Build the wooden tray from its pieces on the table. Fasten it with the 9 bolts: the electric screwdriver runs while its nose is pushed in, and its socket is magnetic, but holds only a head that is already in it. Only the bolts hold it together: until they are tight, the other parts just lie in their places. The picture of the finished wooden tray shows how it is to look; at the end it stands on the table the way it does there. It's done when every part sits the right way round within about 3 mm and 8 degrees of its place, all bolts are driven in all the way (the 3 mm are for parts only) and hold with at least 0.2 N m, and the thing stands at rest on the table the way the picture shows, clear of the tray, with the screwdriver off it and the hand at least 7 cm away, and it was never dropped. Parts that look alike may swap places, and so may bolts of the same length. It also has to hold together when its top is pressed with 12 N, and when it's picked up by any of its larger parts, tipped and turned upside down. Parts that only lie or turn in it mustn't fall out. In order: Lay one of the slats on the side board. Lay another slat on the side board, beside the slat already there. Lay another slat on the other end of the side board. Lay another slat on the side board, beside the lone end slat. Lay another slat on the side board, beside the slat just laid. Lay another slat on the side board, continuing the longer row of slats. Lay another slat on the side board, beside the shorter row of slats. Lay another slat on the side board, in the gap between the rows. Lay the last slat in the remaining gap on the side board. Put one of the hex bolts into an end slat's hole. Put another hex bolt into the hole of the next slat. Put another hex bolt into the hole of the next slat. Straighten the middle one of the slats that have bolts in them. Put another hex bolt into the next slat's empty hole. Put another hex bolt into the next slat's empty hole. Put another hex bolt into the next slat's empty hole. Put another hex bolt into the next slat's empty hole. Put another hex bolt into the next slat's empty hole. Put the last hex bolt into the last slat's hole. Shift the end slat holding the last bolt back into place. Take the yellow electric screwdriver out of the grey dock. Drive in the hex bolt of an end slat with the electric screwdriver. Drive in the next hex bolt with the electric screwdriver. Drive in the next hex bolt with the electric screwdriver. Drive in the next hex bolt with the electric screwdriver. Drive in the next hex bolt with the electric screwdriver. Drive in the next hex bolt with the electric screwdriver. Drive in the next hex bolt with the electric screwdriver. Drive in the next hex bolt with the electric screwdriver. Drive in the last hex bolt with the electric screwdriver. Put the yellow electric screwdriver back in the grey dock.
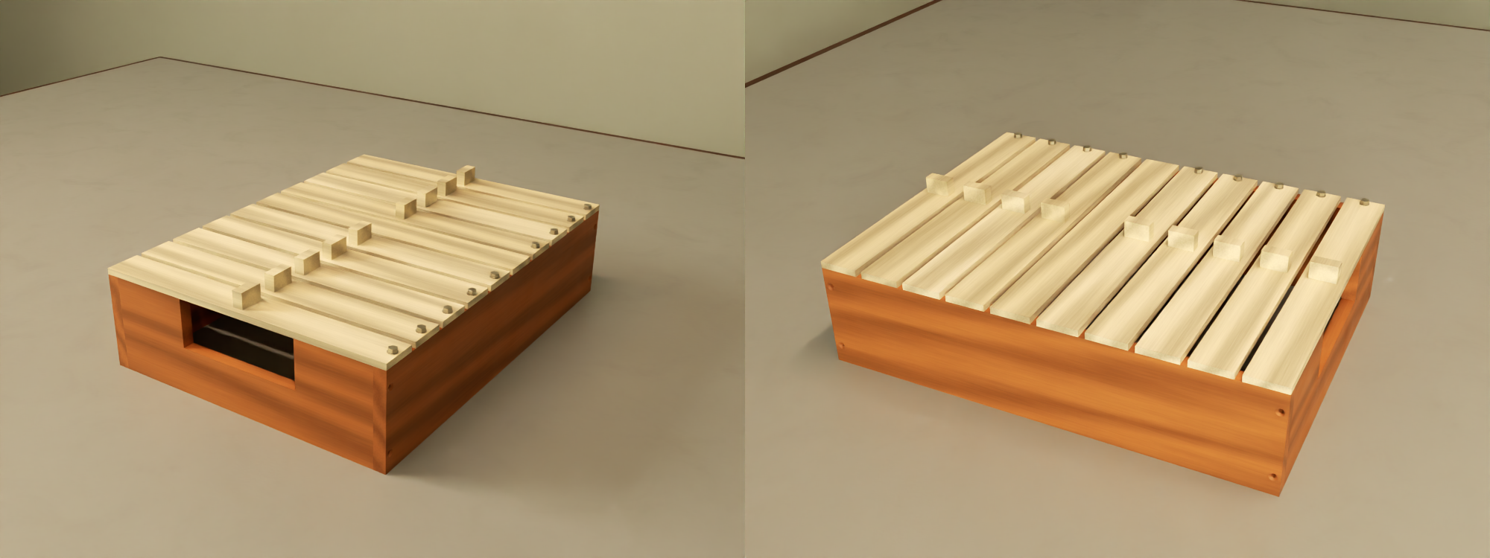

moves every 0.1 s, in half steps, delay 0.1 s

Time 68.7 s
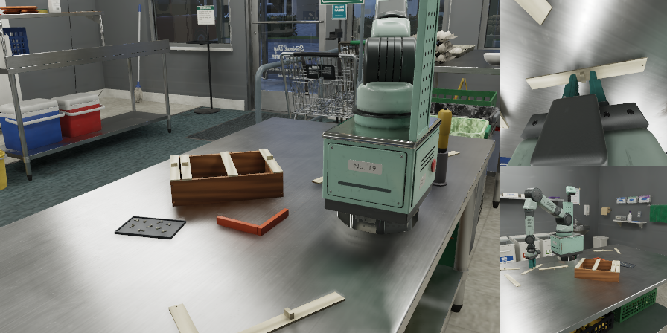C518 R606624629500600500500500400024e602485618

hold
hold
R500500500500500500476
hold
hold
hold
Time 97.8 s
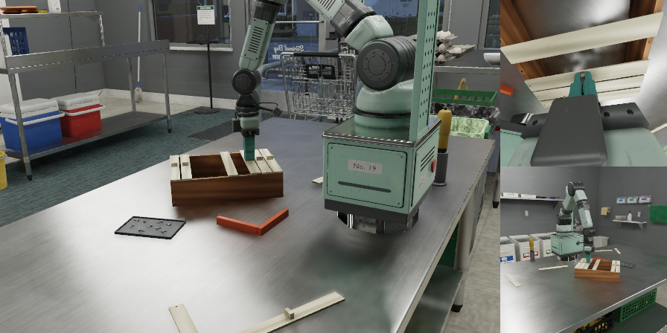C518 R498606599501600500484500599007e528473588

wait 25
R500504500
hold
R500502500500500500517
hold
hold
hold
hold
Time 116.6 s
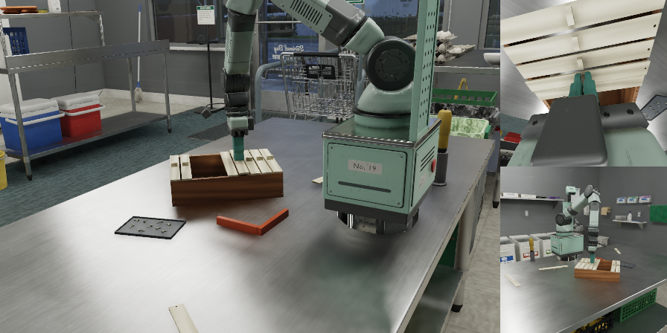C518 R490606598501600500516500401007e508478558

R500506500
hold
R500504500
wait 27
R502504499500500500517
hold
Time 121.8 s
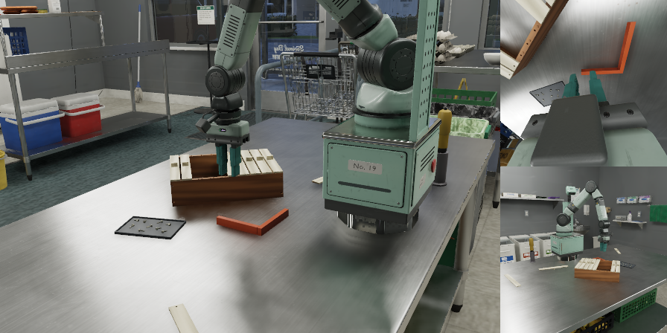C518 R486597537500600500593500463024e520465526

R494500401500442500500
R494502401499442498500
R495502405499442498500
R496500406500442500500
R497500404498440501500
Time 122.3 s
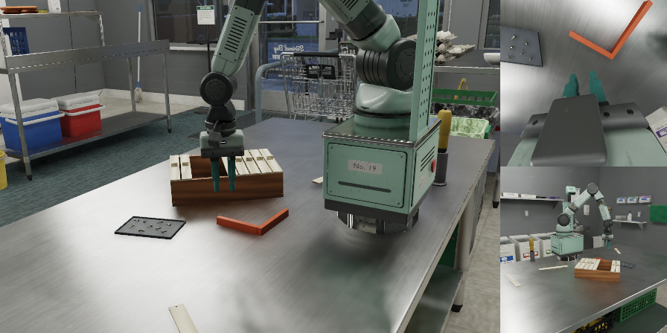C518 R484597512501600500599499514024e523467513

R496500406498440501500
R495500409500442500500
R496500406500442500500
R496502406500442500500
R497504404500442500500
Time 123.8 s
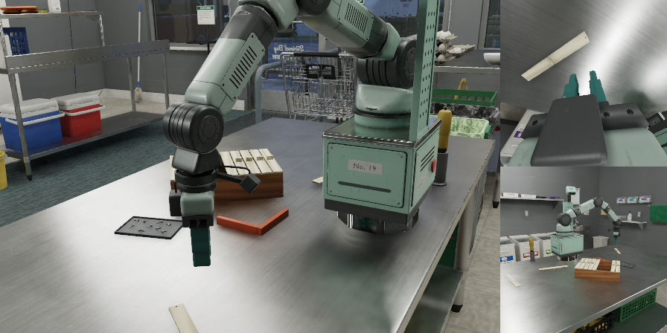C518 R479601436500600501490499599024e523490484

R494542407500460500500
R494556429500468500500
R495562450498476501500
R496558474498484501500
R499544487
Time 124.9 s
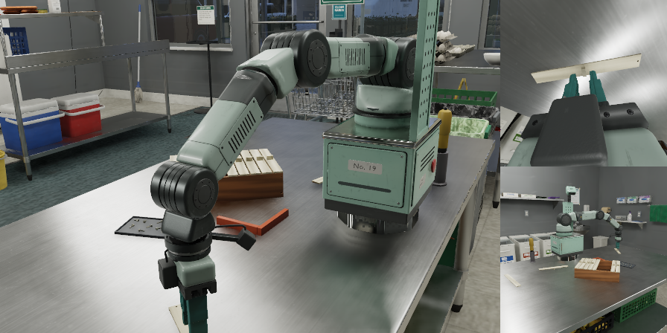C518 R477618416500600501459500591024e521521473

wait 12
R498510501
R498526501
R498534501
R497530499
R500520500
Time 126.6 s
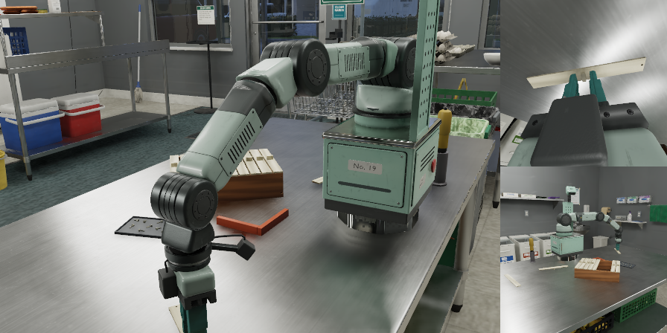C518 R477623416500600501459499591024e521526473

R500510500
hold
hold
R500500500500500500476
hold
hold
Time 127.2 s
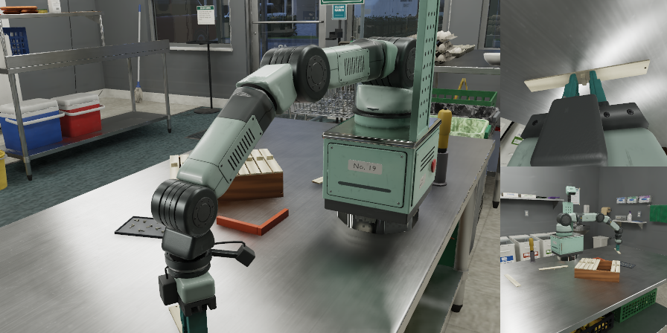C518 R477625416500600501459500591022e521527473

hold
hold
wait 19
R501490502500502500500
R497468503500504500500
R490444513500512500500
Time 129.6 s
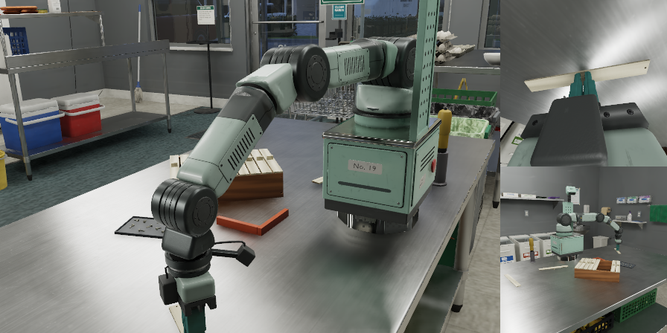C518 R477624416500600501460500592007e521526473

R482428536500524500500
R474428558500532500500
R463440574500538500500
R457452585500544500500
R460464590502546499500
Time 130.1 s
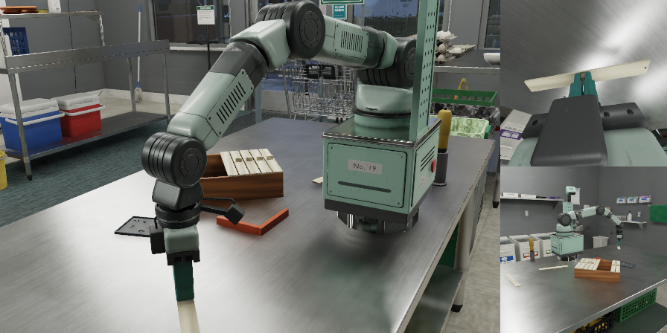C518 R471608427500600500482500598007e519507479

R459470595502548499500
R464476595500550500500
R467480592500552500500
R468484591500552500500
R468486591500554500500
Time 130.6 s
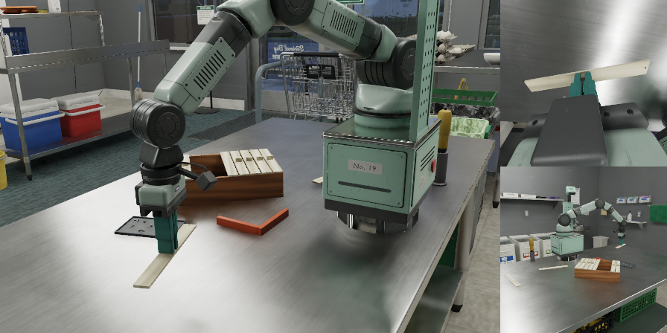C518 R462600451500600500526500597007e515494490

R468486591502556499500
R473486591502556499500
R476488594500556500500
R477490596500556500500
R481492595500558500500
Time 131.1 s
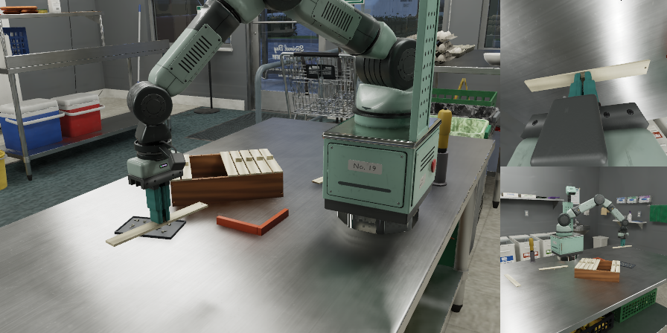C518 R454597478500600500573500568007e513486502

R482494592500558500500
R484496593500558500500
R490498591500558500500
R492498590500558500500
R491498593500556500500
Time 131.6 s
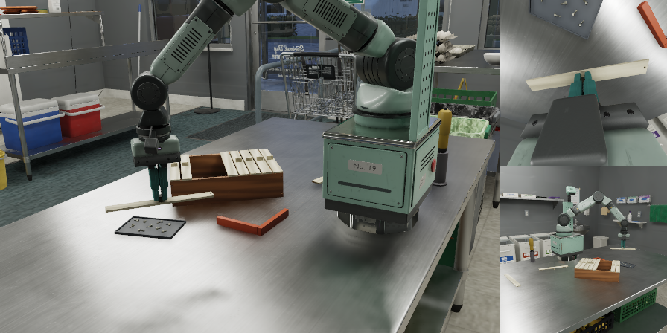C518 R450595503500600500598500521007e511482510

R492500596502558499500
R494500596502558499500
R498498594500556500500
R500498595500556500500
R499498598500556500500
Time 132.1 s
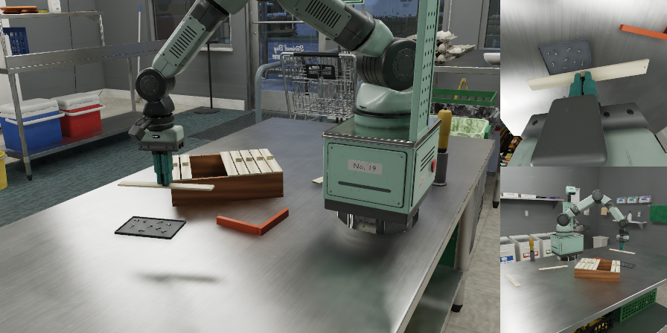C518 R449595528500600500595500469007e508481519

R501500597500556500500
R503500601500556500500
R507498601500552500500
R511496599500550500500
R515498598500550500500
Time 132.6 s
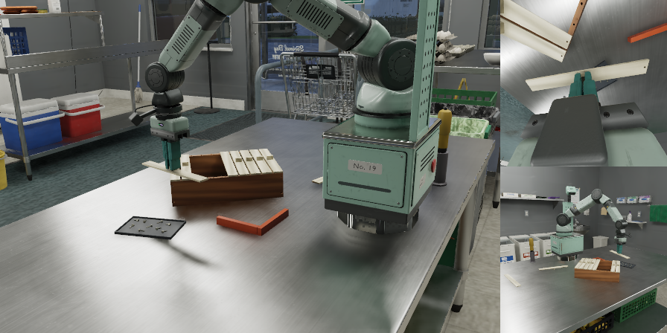C518 R450595551500600500571500430007e506482528

R518502601502548499500
R520504604502546499500
R521506604500544500500
R524514598500540500500
R523522586501532502500
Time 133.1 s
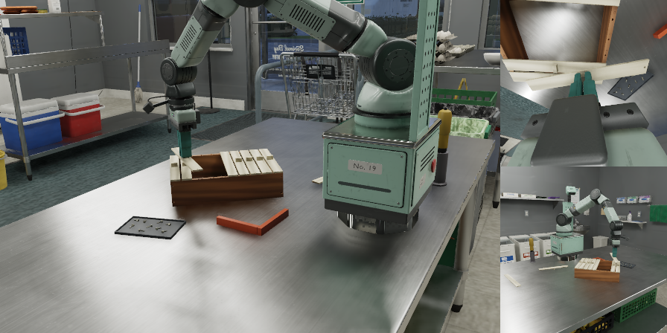C518 R455596581501600500531500405007e503485543

R516532565501522502500
R511540537500514500500
R505536513
R503522501
hold
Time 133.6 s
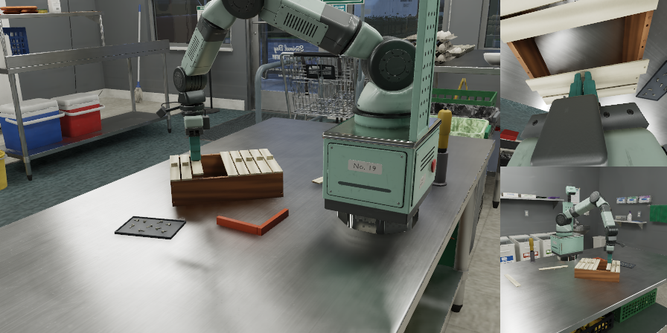C518 R459604592500600500517500401007e500490549

R500500500
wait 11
R498502501500502500500
R498504501
R500506500
R501504502
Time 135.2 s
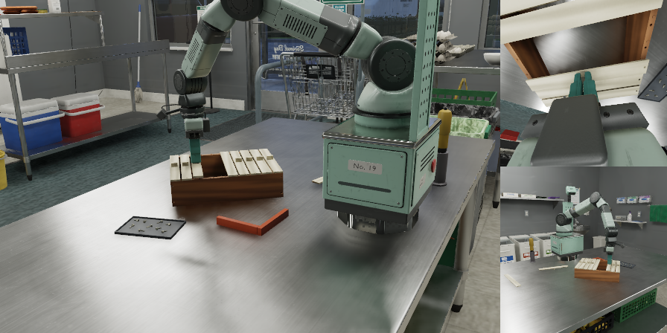C518 R459605592500600500516500401007e500491549

R501504502
R500504500
R499504498
R500504500
hold
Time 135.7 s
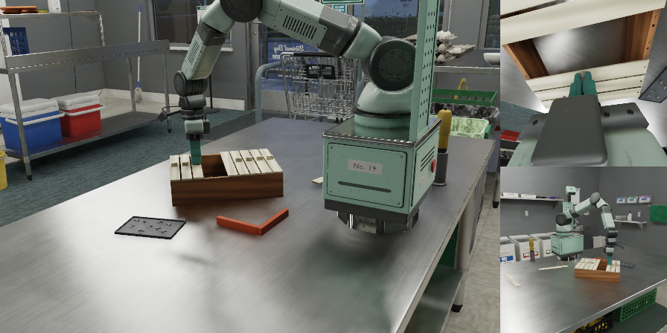C518 R459606592500600500516500401007e499491549

R500504500
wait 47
R500504500500500500517
hold
hold
hold
hold
R503484501501498502500
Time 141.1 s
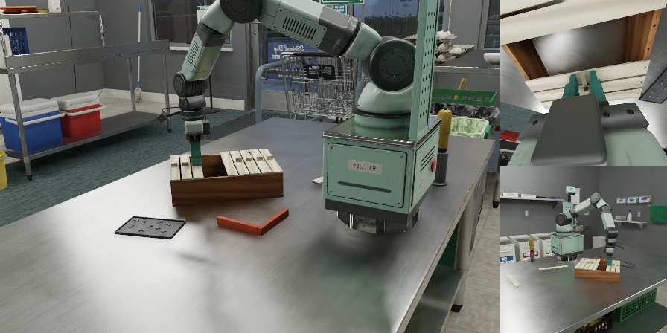C518 R459606592501600500516500401024e499492549

R506460504501494502500
R530450509501484502500
R563458517499470503510
R587476522497460503500
R599488524498452505500
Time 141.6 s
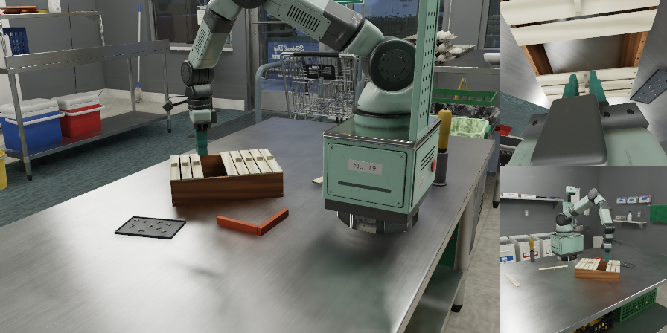C518 R468597595498600500531500405031e507478554

R601498523498448505500
R599500524495446504500
R594500522495444504500
R594500524495440504500
R594500524495440504500
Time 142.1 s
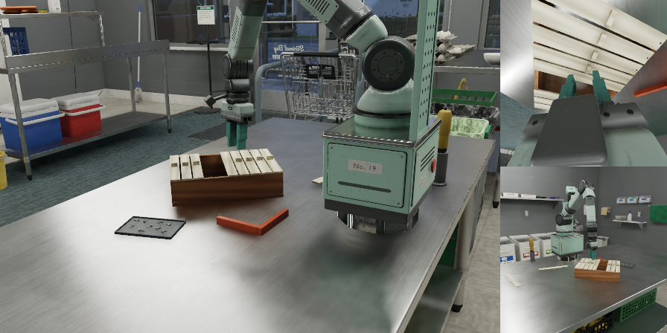C518 R493597601494600495572500431034e523467572

R592500524493440503500
R591500525492438501500
R589502526492438501500
R588502524492438501500
R587500522492440501500
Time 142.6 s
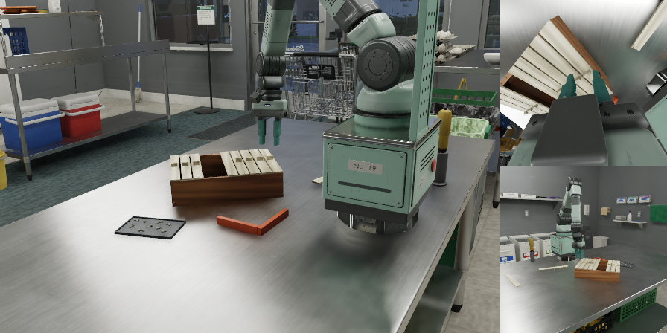C518 R515597607497599487597500474034e536465585

R592502523493440499500
R592504524493440499500
R594508524493442499500
R594510524495444498500
R592522523494446496500
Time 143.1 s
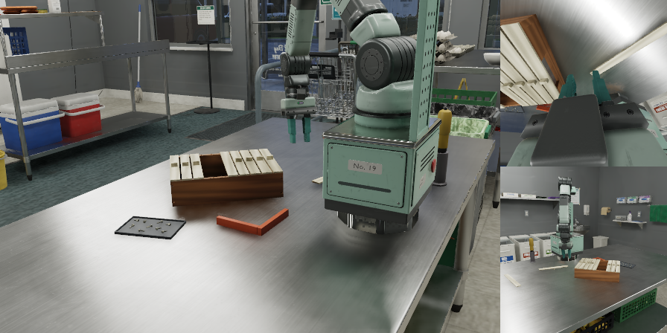C518 R539598612505598480596500527034e548465596

R588536524494450496500
R574552521496456495500
R551564513498464496500
R529564507499476498500
R512554504499488498500
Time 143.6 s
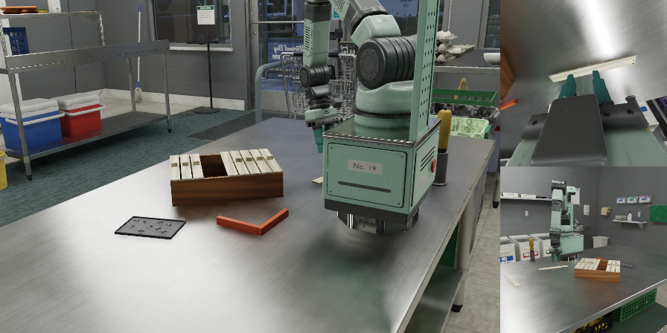C518 R560610618517597480575500567034e552476609

R503534503
hold
hold
hold
hold
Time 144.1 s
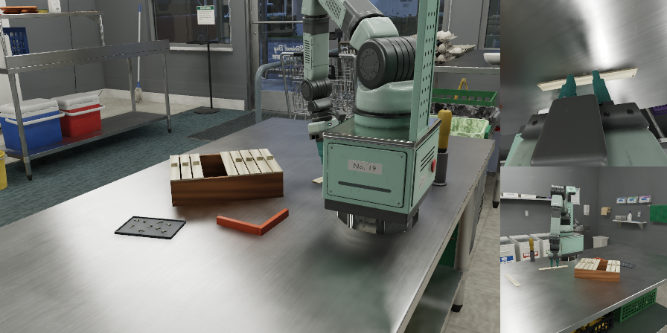C518 R561616618518596481573500569034e551480611

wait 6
R500500500500498500500
hold
hold
hold
R502500499501500502500
R505502496511502511500
R508504492522502521500
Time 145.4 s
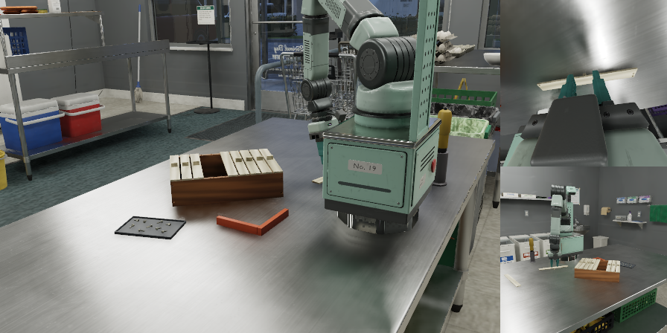C518 R561616618518597481572500569034e551480611

R511502489526500526500
R511500491526500526500
R511500491526500526500
R511502489525500524500
R512502486525500524500
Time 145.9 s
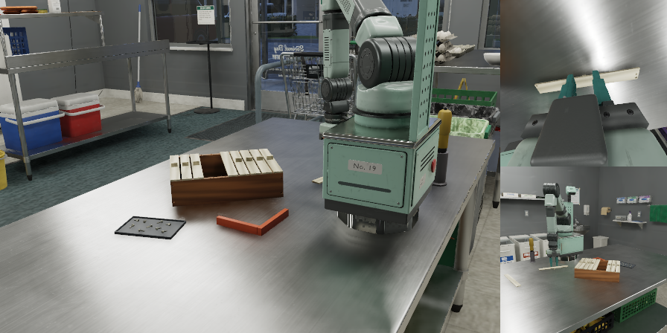C518 R564617616497600503572500569034e566477614

R511500489524500522500
R508500492515500515500
hold
hold
hold
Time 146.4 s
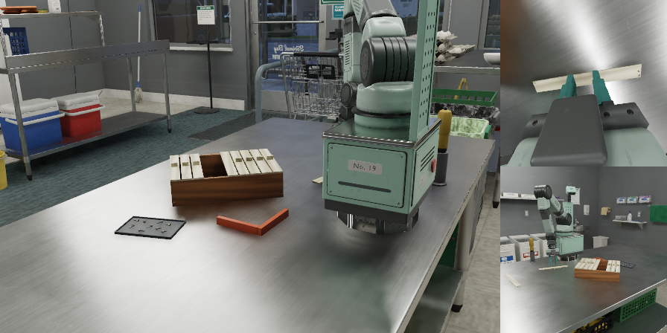C518 R566617613482597518572500569034e579480618

hold
hold
hold
hold
hold
hold
hold
hold
hold
hold
hold
hold
hold
hold
hold
hold
hold
R502500499
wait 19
R502502499
R504502498
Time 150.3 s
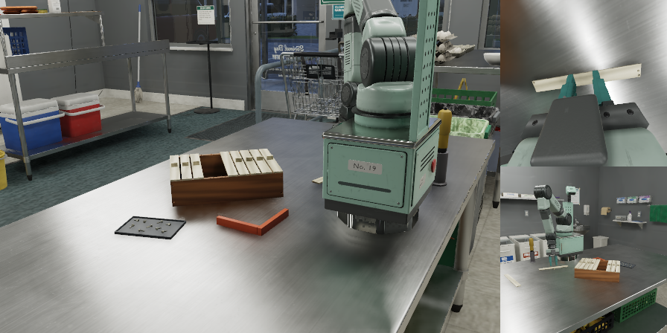C518 R566617613482597518572500569034e579480618

hold
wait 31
R502500499
hold
hold
hold
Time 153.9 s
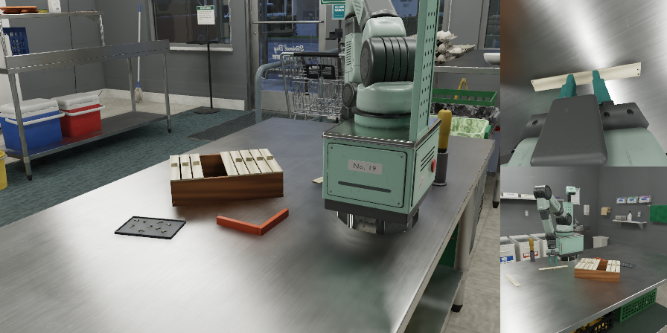C518 R567617613482597518572500569034e580480618

hold
hold
hold
hold
hold
hold
hold
hold
hold
hold
hold
hold
hold
hold
hold
hold
R500502500
R502502499
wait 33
R502500499
hold
hold
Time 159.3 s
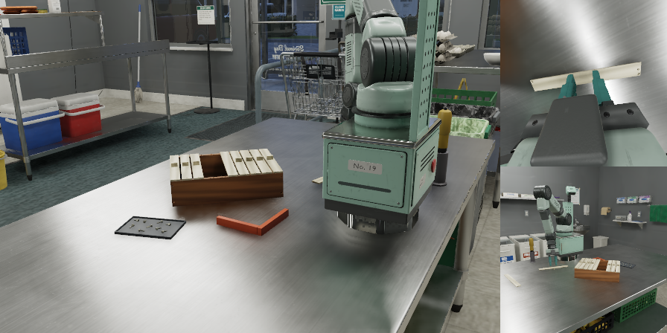C518 R567618613482597518572500569034e580481618

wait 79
R498500501497500499500
R495500504492500492500
R489498509485500485500
R489496509475500476500
R489496509465500467500
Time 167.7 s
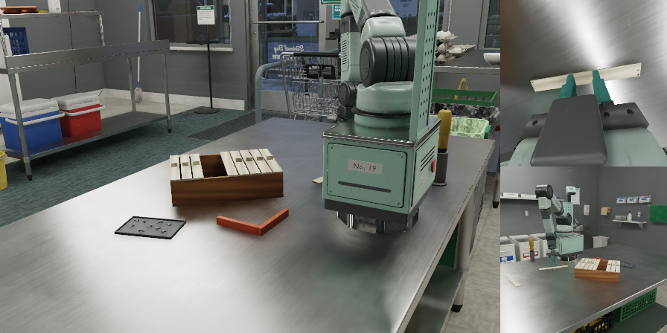C518 R566618614487598513572500569034e575479617

R489494509461500464500
R486492508464500465500
R487498510474500474500
R484504513487500484500
R489504509494500492500
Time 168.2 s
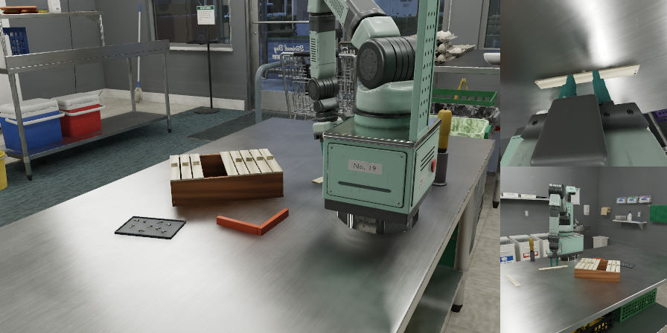C518 R563616616515597483572501569034e553479611

R495502504
hold
hold
hold
hold
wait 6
